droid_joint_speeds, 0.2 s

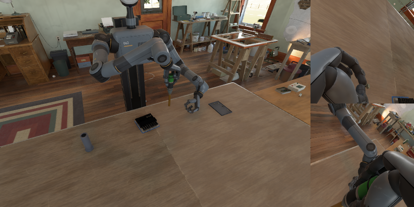R joints 68 27 -41 94 97 -89 -38, 507 81 296, 0 0 -100, -38 93 0, 26, tips 17 17 124, 25 59 125, 6 60 124, -14 43 56. L joints -3 33 -3 104 81 -59 47, 522 197 68, -6 -96 -26, -87 -8 49, 0, tips 17 -39 107, 24 -51 109, 6 -44 68, -13 -41 61. Torso joints 647. Base. Camera 1181 -288 722, -74 30 -60, 38 92 -2

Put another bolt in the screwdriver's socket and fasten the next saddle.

[0.00, 0.00, 0.00, 0.00, 0.00, 0.00, 0.00, 0.88, 0.000, 0.000, 0.000, 0.000, 0.000, 0.000, 0.000, 0.000, 0.000, 0.000, 0.000, 0.000, 0.08, -0.31, -0.04, -0.20, 0.52, -0.09, -0.26, 1.00, 0.000, 0.000, 0.000, 0.000, 0.000, 0.000, 0.000, 0.000, 0.000, 0.000, 0.000, 0.000, 0.000, 0.000, 0.000, 0.00]
